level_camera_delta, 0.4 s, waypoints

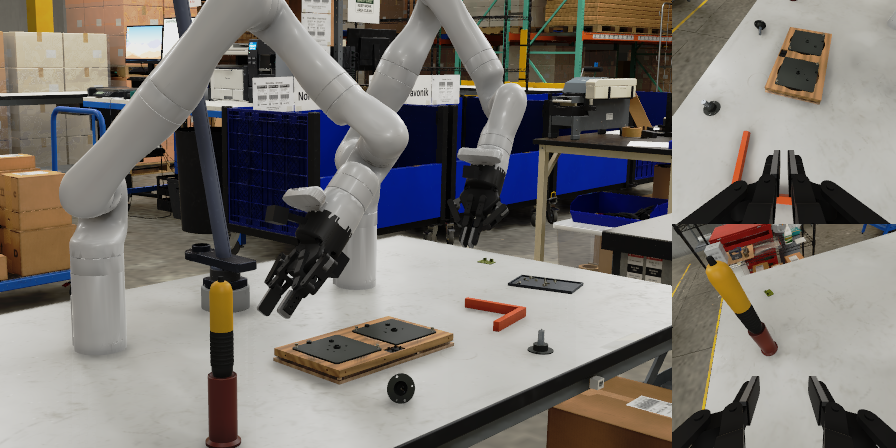R -80 354 1304, -50 71 -49, -55 17 82, 53. L 270 350 1806, -29 81 -51, -87 0 50, 8. Camera 1275, 0 18 98, 100 -1 0

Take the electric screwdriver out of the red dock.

R484489424495482538506 L500500500500500500501
